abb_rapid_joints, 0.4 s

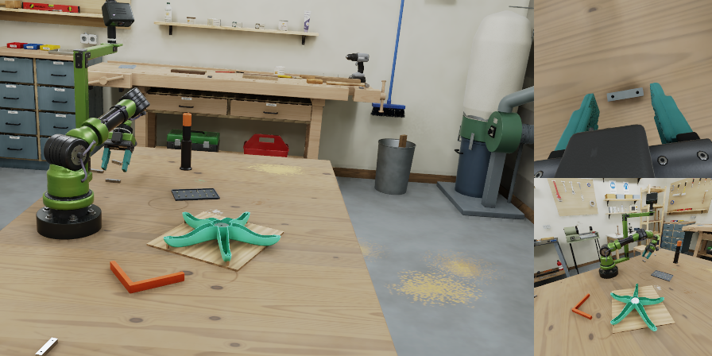R joints -64 70 54 63 -85 133 158, 5 425 51, -4 -61 -79, -100 8 -1, 62. Camera 527 -1404 626, 1 95 -30, 100 2 7
MoveAbsJ [-63.6,69.5,54.1,62.7,-85.1,132.7,158.4], vmax, fine, tool0;
g_MoveTo 62.3;

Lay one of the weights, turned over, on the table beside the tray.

MoveAbsJ [-63.7,70.0,54.1,62.5,-84.9,132.2,158.8], vmax, fine, tool0;
